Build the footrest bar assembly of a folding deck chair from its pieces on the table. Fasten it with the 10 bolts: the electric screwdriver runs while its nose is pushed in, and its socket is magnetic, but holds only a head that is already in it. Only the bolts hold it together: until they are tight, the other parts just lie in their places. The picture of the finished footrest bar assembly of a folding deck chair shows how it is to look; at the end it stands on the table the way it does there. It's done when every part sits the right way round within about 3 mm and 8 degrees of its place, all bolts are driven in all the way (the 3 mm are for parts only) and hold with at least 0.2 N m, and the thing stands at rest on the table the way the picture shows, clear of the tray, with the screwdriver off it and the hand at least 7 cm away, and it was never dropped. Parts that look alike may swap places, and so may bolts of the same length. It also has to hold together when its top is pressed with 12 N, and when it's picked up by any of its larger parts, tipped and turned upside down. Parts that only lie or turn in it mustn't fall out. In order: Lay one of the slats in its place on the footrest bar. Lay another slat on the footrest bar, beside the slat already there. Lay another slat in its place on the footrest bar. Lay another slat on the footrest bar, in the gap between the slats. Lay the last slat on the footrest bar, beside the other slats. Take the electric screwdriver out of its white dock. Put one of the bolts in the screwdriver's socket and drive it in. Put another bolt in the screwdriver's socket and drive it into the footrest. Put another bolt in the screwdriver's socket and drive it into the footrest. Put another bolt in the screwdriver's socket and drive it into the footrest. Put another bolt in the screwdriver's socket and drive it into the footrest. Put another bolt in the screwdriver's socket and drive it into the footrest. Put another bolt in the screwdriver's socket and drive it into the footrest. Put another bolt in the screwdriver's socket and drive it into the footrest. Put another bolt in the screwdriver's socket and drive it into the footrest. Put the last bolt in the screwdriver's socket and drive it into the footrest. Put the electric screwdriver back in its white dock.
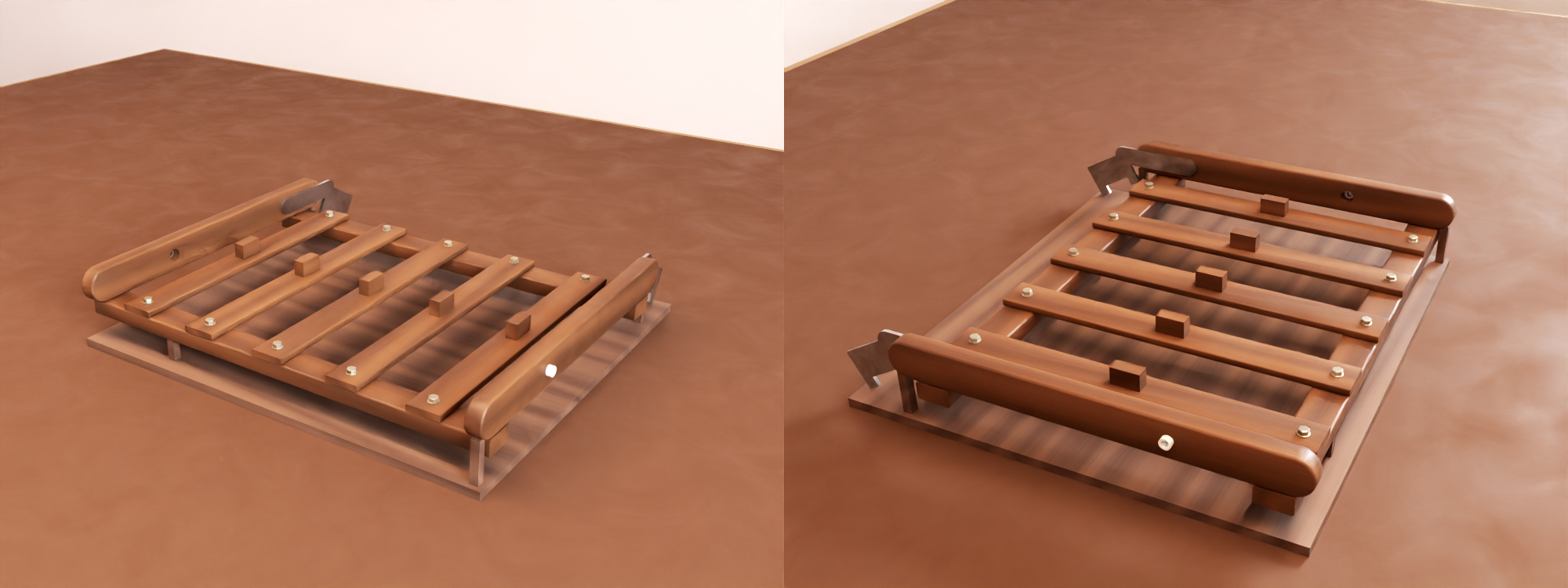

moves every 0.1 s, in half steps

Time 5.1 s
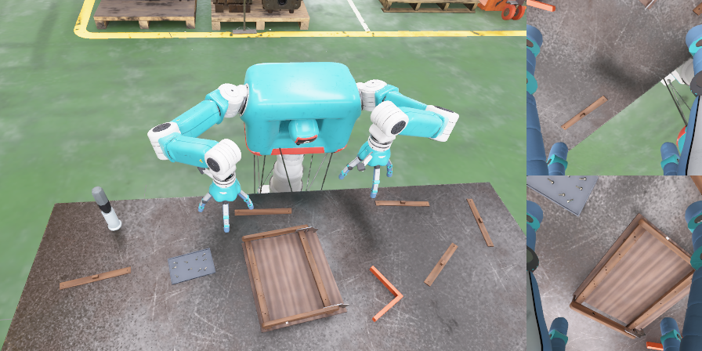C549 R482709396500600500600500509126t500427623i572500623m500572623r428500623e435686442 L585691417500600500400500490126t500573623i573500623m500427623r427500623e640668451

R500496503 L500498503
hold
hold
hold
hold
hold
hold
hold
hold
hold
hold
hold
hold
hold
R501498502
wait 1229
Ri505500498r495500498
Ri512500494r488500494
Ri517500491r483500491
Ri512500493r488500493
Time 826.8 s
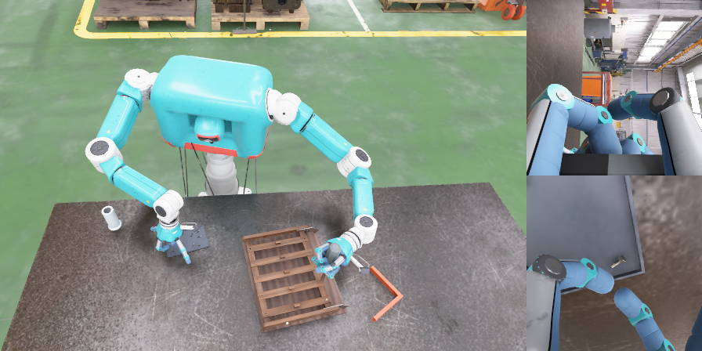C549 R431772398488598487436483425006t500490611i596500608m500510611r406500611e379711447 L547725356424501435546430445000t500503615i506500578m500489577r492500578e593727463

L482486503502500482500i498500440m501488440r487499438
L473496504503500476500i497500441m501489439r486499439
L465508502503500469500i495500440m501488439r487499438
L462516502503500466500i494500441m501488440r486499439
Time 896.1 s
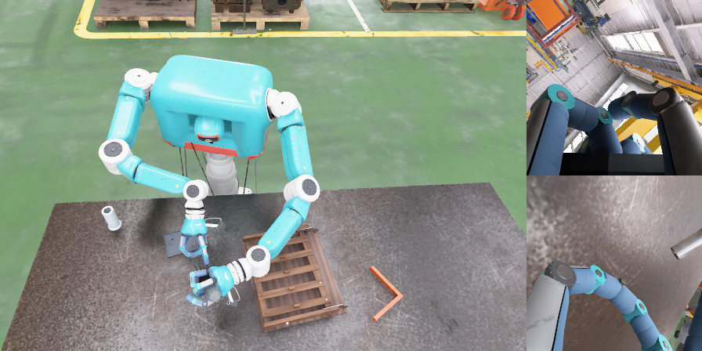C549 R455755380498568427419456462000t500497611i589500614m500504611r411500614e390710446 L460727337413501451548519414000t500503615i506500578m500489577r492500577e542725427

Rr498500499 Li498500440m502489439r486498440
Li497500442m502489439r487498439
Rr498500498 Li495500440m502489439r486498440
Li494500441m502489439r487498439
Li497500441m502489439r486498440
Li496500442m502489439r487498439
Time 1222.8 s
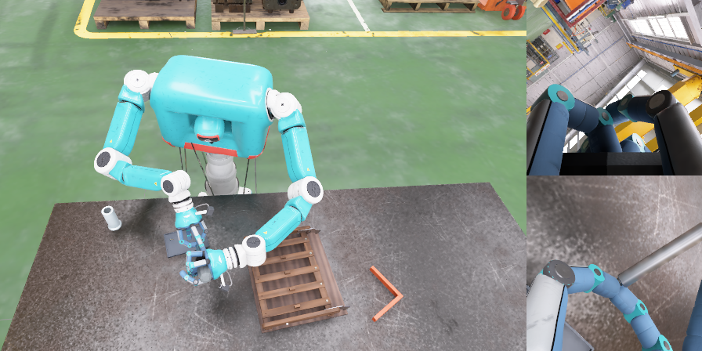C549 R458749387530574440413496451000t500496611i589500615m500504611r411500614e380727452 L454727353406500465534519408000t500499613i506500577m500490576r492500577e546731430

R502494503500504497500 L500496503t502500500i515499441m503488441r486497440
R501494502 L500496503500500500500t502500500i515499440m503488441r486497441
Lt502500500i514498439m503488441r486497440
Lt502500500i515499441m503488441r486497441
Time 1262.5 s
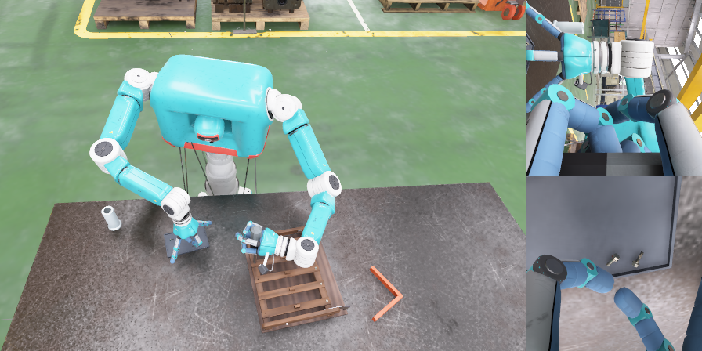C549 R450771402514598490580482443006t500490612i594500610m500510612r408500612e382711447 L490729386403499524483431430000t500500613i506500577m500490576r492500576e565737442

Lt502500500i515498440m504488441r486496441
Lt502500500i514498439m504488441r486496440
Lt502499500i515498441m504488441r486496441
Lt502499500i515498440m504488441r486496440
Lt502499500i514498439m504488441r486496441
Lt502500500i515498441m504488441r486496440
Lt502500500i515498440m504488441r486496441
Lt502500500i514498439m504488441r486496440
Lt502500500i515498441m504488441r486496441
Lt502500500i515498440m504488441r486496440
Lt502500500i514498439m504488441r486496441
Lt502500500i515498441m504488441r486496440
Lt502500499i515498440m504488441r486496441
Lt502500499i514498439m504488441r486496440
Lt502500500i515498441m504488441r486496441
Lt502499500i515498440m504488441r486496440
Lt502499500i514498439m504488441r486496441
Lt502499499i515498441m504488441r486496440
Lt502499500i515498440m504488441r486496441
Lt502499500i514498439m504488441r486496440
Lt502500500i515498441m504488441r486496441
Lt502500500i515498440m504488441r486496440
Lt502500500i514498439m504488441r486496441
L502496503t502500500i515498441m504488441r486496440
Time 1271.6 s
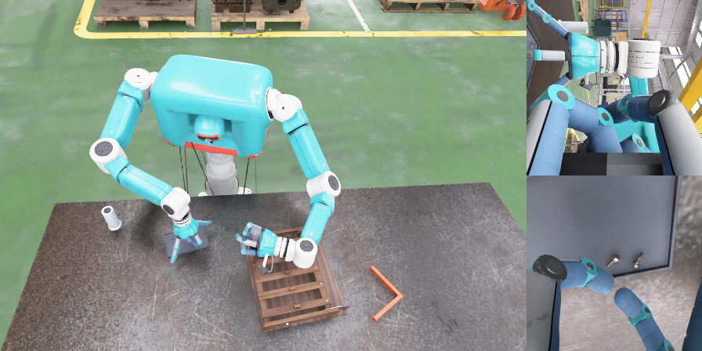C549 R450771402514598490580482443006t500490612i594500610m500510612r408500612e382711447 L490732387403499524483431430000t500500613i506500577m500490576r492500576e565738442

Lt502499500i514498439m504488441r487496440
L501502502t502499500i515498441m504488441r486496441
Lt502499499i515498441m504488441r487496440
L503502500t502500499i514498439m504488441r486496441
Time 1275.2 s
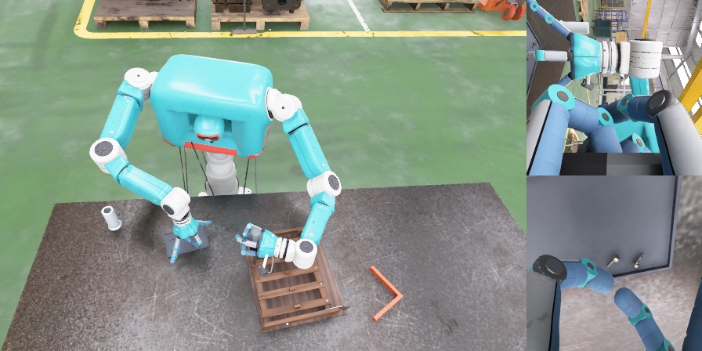C549 R450771402514598490580482443006t500490612i594500610m500510612r408500612e382711447 L490733387403500524483431430000t500500614i506500577m500490576r492500576e565737442

Lt502500500i514498439m504488441r487496440
Lt502500499i515498441m504488441r486496441
Lt502500499i515498441m504488441r487496440
Lt502499500i514498439m504488441r486496441
Lt502499500i515498441m504488441r487496440
Lt502499500i515498441m504488441r486496441
Lt502499499i514498439m504488441r487496440
Lt502499500i515498441m504488441r486496441
Lt502500500i515498441m504488441r487496440
Lt502500500i514498439m504488441r486496441
Lt502500500i515498441m504488441r487496440
Lt502500500i515498441m504488441r486496441
Lt502500500i514498439m504488441r487496440
Lt502500500i515498441m504488441r486496441
Lt502499500i515498441m504488441r487496440
Lt502499499i514498439m504488441r486496441
Lt502499499i515498441m504488441r487496440
Lt502500500i515498441m504488441r486496441
L501498502t502500500i514498439m504488441r487496440
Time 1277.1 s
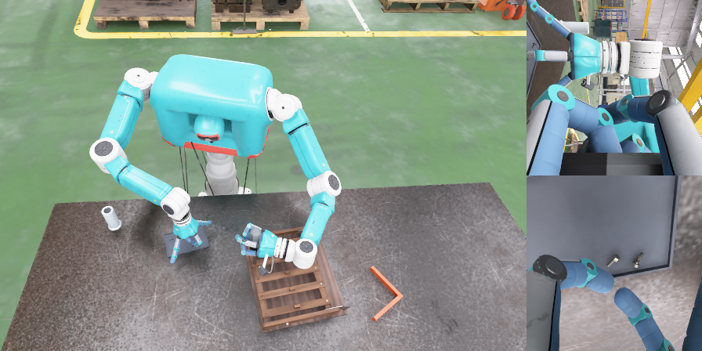C549 R450771402514598490580482443006t500490612i594500610m500510612r408500612e382711447 L490733387403500524483431430000t500499613i506500577m500490576r492500576e565737442

L503496500t502500500i515498441m504488441r486496441
L502492496503500500500t502500500i515498441m504488441r487496440
L499492491509500499500t502500500i514498439m504488441r486496441
L496494483515500497500t502500500i515498441m504488441r487496440
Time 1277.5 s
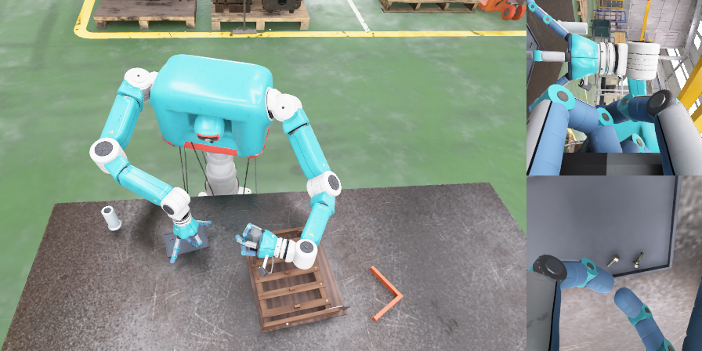C549 R450771402514598490580482443006t500490612i594500610m500510612r408500612e382711447 L490732386403499524483433428000t500500613i506500577m500490576r492500576e565736441

L494494477517500496500t502500500i515498441m504488441r486496441
L493494476517500496500t502500500i514498439m504488441r487496440
L492494479517500496500t502499500i515498441m504488441r486496441
L493496480517500493500t502499500i515498441m504488441r486496440
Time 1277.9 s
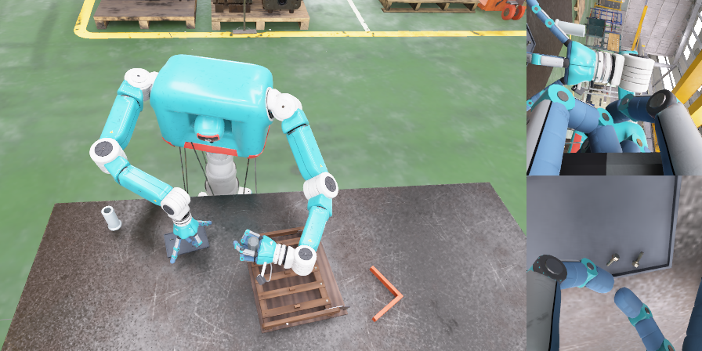C549 R450771402514598490580482443006t500490612i594500610m500510612r408500612e382711447 L488733380403498524481444419000t500500614i506500577m500490576r492500576e560734437

L493498480517502493500t502499499i514498439m504488441r486496441
L492498479518502495500t502500499i515498441m504488441r486496440
L493494480515500494500t502500500i515498441m504488441r486496441
L495482486511500495500t502500500i514498439m504488441r486496440
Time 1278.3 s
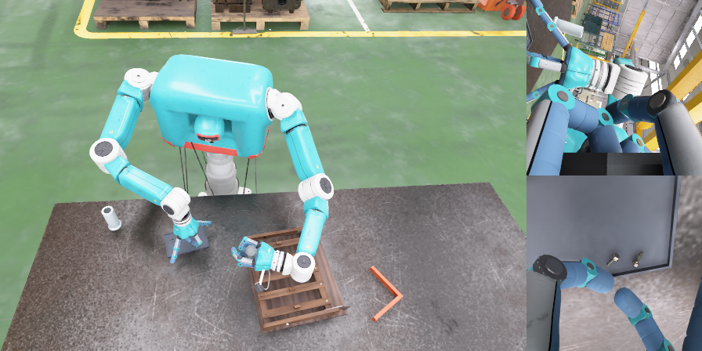C549 R450771401514598490580482443006t500490612i594500610m500510612r408500612e382711447 L487733375403499524479456413000t500500613i506500577m500490576r492500576e555731433

L498470494508500497500t502500500i515498441m504488441r486496441
L499464498t502500500i515498441m504488441r486496440
L498466501t502499500i514498439m504488441r486496441
L500482503t502499500i515498441m504488441r486496440
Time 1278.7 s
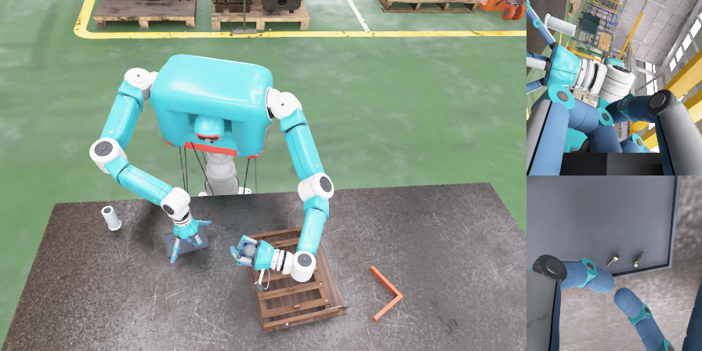C549 R450771402514598490580482443006t500490612i594500610m500510612r408500612e382711447 L487727374403498524479459411000t500500613i506500577m500490576r492500576e555728432

L500494503500500497500t502499500i515498441m504488441r486496441
Lt502500500i514498439m504488441r486496440
Lt502500499i515498441m504488441r486496441
Lt502500500i515498441m504488441r486496440
Lt502500500i514498439m504488441r486496441
Lt502500500i515498441m504488441r486496440
L501494502t502499500i515498441m504488441r486496441
Lt502499500i514498439m504488441r486496440
Lt502499500i515498441m504488441r486496441
L500496503t502500499i515498441m504488441r486496440
Lt502500499i514498439m504488441r486496441
Lt502500500i515498441m504488441r486496440
Lt502500500i515498441m504488441r486496441
Lt502500500i514498439m504488441r486496440
Lt502499500i515498441m504488441r486496441
Lt502499500i515498441m504488441r486496440
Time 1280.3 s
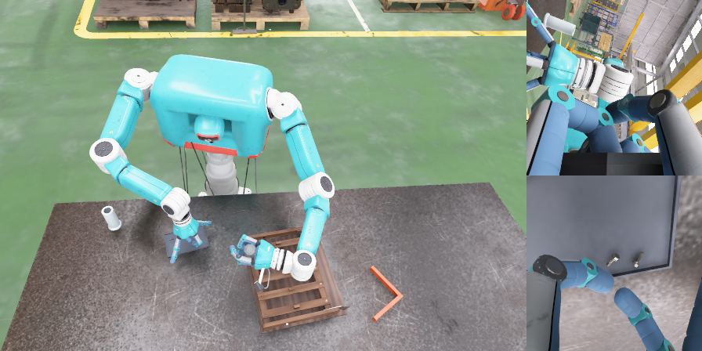C549 R450771402514598490580482443006t500490612i594500610m500510612r408500612e382711447 L487727374403499524479460411000t500499614i506500577m500490576r492500576e556728432

Lt502499500i514498439m504488441r486496441
Lt502500499i515498441m504488441r486496440
Lt502500499i515498441m504488441r486496441
Lt502500500i514498439m504488441r486496440
Lt502500500i515498441m504488441r486496441
Lt502499500i515498441m504488441r486496440
Lt502499500i514498439m504488441r486496441
Lt502499500i515498441m504488441r486496440
Lt502499500i515498441m504488441r486496441
Lt502500499i514498439m504488441r486496440
Lt502500499i515498441m504488441r486496441
Lt502500500i515498441m504488441r486496440
Lt502500500i514498439m504488441r486496441
Lt502500500i515498441m504488441r486496440
Lt502499500i515498441m504488441r486496441
Lt502499500i514498439m504488441r486496440
Lt502499500i515498441m504488441r486496441
Lt502499500i515498441m504488441r486496440
Lt502500500i514498439m504488441r486496441
Lt502500500i515498441m504488441r486496440
Lt502500500i515498441m504488441r486496441
Lt502500500i514498439m504488441r486496440
Lt502500500i515498441m504488441r486496441
Lt502500500i515498441m504488441r486496440
Lt502500500i514498439m504488441r486496441
Lt502500500i515498441m504488441r486496440
Lt502500500i515498441m504488441r486496441
Lt502500499i514498439m504488441r486496440
Lt502500499i515498441m504488441r486496441
Lt502500500i515498441m504488441r486496440
Lt502499500i514498439m504488441r486496441
Lt502499500i515498441m504488441r486496440
Lt502499499i515498441m504488441r486496441
Lt502499499i514498439m504488441r486496440
Lt502499500i515498441m504488441r486496441
Lt502499500i515498441m504488441r486496440
Lt502500500i514498439m504488441r486496441
Lt502500500i515498441m504488441r486496440
Lt502500500i515498441m504488441r486496441
Lt502500500i514498439m504488441r486496440
Lt502500500i515498441m504488441r486496441
Lt502500500i515498441m504488441r486496440
Lt502500500i514498439m504488441r486496441
Lt502499500i515498441m504488441r486496440
Lt502499500i515498441m504488441r486496441
Lt502499499i514498439m504488441r486496440
Lt502500499i515498441m504488441r486496441
Lt502500500i515498441m504488441r486496440
Lt502500500i514498439m504488441r486496441
Lt502500500i515498441m504488441r486496440
Lt502500500i515498441m504488441r486496441
Lt502500500i514498439m504488441r486496440
Lt502499500i515498441m504488441r486496441
Lt502499500i515498441m504488441r486496440
Lt502499500i514498439m504488441r486496441
Lt502499499i515498441m504488441r486496440
Lt502500499i515498441m504488441r486496441
Lt502500500i514498439m504488441r486496440
Lt502500500i515498441m504488441r486496441
Lt502500500i515498441m504488441r486496440
Lt502500500i514498439m504488441r486496441
Lt502499500i515498441m504488441r486496440
Lt502499500i515498441m504488441r486496441
Lt502499500i514498439m504488441r486496440
Lt502500499i515498441m504488441r486496441
Lt502500499i515498441m504488441r486496440
Lt502500500i514498439m504488441r486496441
Lt502500500i515498441m504488441r486496440
Lt502500500i515498441m504488441r486496441
Lt502499500i514498439m504488441r486496440
Lt502499500i515498441m504488441r486496441
Lt502499500i515498441m504488441r486496440
Lt502499499i514498439m504488441r486496441
Lt502500499i515498441m504488441r486496440
Lt502500500i515498441m504488441r486496441
Lt502500500i514498439m504488441r486496440
Lt502500500i515498441m504488441r486496441
Lt502499500i515498441m504488441r486496440
Lt502499500i514498439m504488441r486496441
Lt502499500i515498441m504488441r486496440
Lt502500500i515498441m504488441r486496441
Lt502500499i514498439m504488441r486496440
Lt502500500i515498441m504488441r486496441
Lt502500500i515498441m504488441r486496440
Lt502500500i514498439m504488441r486496441
Lt502499500i515498441m504488441r486496440
Lt502499500i515498441m504488441r486496441
Lt502499500i514498439m504488441r486496440
Lt502500499i515498441m504488441r486496441
Lt502500499i515498441m504488441r486496440
Lt502500500i514498439m504488441r486496441
Lt502500500i515498441m504488441r486496440
Lt502500500i515498441m504488441r486496441
Lt502499500i514498439m504488441r486496440
Lt502499500i515498441m504488441r486496441
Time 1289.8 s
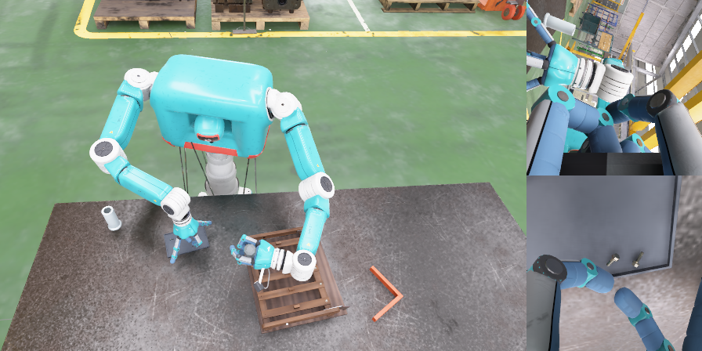C549 R450771402514598490580482443006t500490612i594500610m500510612r408500612e382711447 L487727374403498524479460411000t500499614i506500577m500490576r492500576e556728432

Lt502499500i515498441m504488441r486496440
Lt502499499i514498439m504488441r486496441
Lt502500499i515498441m504488441r486496440
Lt502500500i515498441m504488441r486496441
Lt502500500i514498439m504488441r486496440
Lt502500500i515498441m504488441r486496441
Lt502499500i515498441m504488441r486496440
Lt502499500i514498439m504488441r486496441
Lt502499500i515498441m504488441r486496440
Lt502500499i515498441m504488441r486496441
Lt502500499i514498439m504488441r486496440
Lt502500500i515498441m504488441r486496441
Lt502500500i515498441m504488441r486496440
Lt502499500i514498439m504488441r486496441
Lt502499500i515498441m504488441r486496440
Lt502499500i515498441m504488441r486496441
Lt502500500i514498439m504488441r486496440
Lt502500500i515498441m504488441r486496441
Lt502500500i515498441m504488441r486496440
Lt502500500i514498439m504488441r486496441
Lt502500500i515498441m504488441r486496440
Lt502500500i515498441m504488441r486496441
Lt502499499i514498439m504488441r486496440
Lt502499499i515498441m504488441r486496441
Lt502499500i515498441m504488441r486496440
Lt502500500i514498439m504488441r486496441
Lt502500500i515498441m504488441r486496440
Lt502500500i515498441m504488441r486496441
Lt502500500i514498439m504488441r486496440
Lt502499500i515498441m504488441r486496441
Lt502499500i515498441m504488441r486496440
Lt502499499i514498439m504488441r486496441
Lt502500499i515498441m504488441r486496440
Lt502500500i515498441m504488441r486496441
Lt502500500i514498439m504488441r486496440
Lt502500500i515498441m504488441r486496441
Lt502500500i515498441m504488441r486496440
Lt502500500i514498439m504488441r486496441
Lt502499500i515498441m504488441r486496440
Lt502499500i515498441m504488441r486496441
Lt502499500i514498439m504488441r486496440
Lt502499499i515498441m504488441r486496441
Lt502500499i515498441m504488441r486496440
Lt502500500i514498439m504488441r486496441
Lt502500500i515498441m504488441r486496440
Lt502500500i515498441m504488441r486496441
Lt502499500i514498439m504488441r486496440
R501502502 Lt502499500i515498441m504488441r486496441
R501510502 Lt502499500i515498441m504488441r486496440
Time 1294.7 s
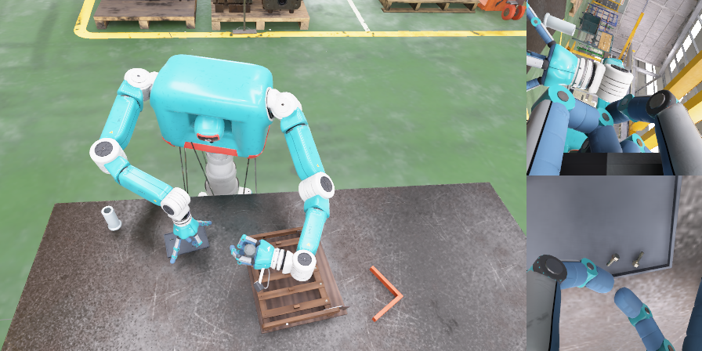C549 R450771401514598490580482443006t500490612i594500610m500510612r408500612e382711447 L487727374403499524479460411000t500499613i506500577m500490576r492500576e556728432

R501518502 Lt502500500i514498439m504488441r486496441
R501522502500498500500 Lt502500499i515498441m504488441r486496440
R501518504 Lt502500500i515498441m504488441r486496441
R501512504 Lt502500500i514498439m504488441r486496440
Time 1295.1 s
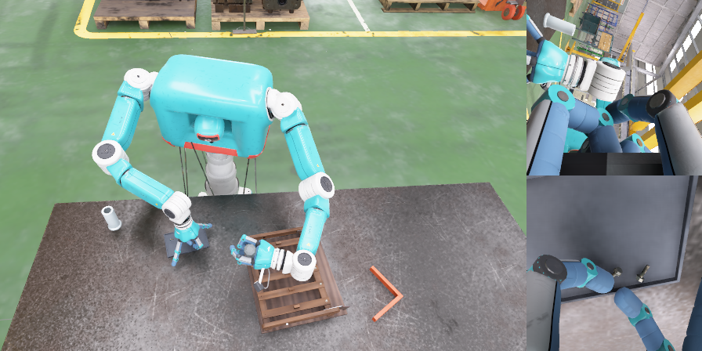C549 R450776402514598490581483444006t500490612i594500610m500510612r408500612e383714448 L487727374403499524479460411000t500500613i506500577m500490576r492500576e556728432

R501506504 Lt502500500i515498441m504488441r486496441
R498502504 Lt502500500i515498441m504488441r486496440
R496498505502500503500 Lt502499500i514498439m504488441r486496441
R493498507505500507500 Lt502499500i515498441m504488441r486496440
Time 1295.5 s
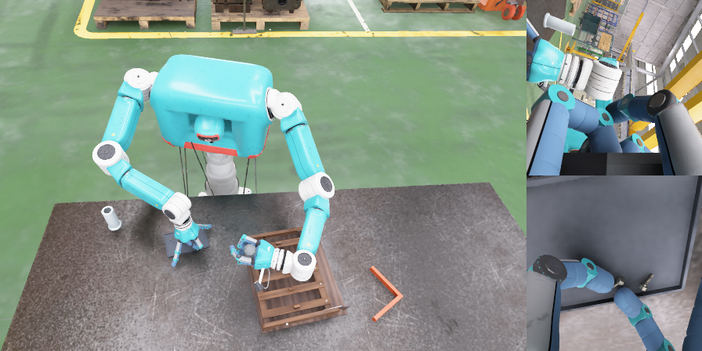C549 R450777402513599491581484444006t500490612i594500610m500510612r408500612e383714448 L487727374403499524479460411000t500500614i506500577m500490576r492500576e556728432

R493498507507500510500 Lt502499499i515498441m504488441r486496441
R491498509507500510500 Lt502500499i514498439m504488441r486496440
R491498509505500511500 Lt502500499i515498441m504488441r486496441
R493498507505500511500 Lt502500500i515498441m504488441r486496440
